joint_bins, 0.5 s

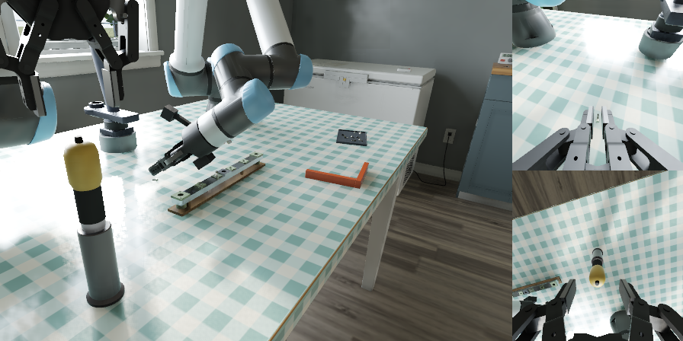R joints -14 -8 108 100 90 1, 508 -392 277, 0 0 -100, -26 -97 0, 63. L joints 35 32 104 99 49 41, 274 -90 40, -75 -28 -60, -35 94 -1, 11. Camera 843 -585 342, -49 78 -39, 84 54 3

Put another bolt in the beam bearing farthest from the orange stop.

128 128 128 128 128 128 187 127 130 127 125 127 125 33
